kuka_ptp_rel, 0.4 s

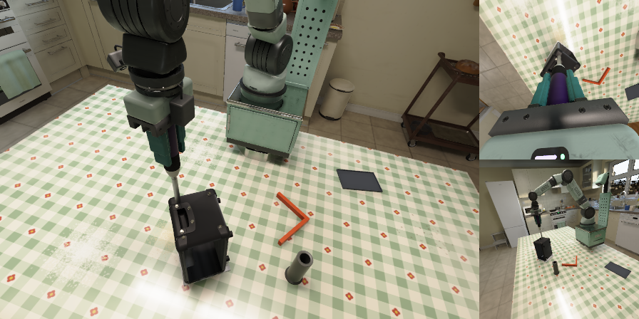R joints 17 27 13 90 -6 64 -85, 497 -103 360, 0 0 -100, -99 14 0, 30. Camera 764 76 651, -70 -14 -70, -28 95 9

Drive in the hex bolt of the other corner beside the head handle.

GRIP(0.0)
